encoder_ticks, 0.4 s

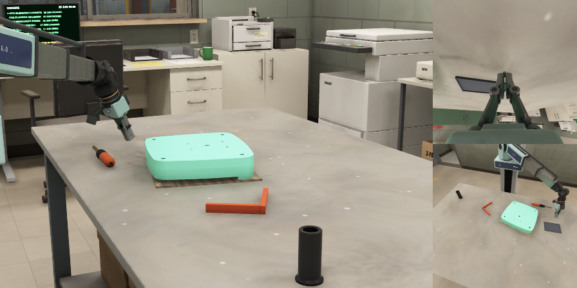R joints -54 78 167 167 -18 -58 38, 604 650 36, 41 14 -90, -37 93 -3, 2. Torso joints 675. Base. Camera 43 -1250 473, 40 88 -23, 91 -42 -1
1439,2936,167,167,1844,1391,2481,2,675,0,0,2048

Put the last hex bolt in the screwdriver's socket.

1392,2917,141,141,1778,1484,2237,0,675,0,0,2048
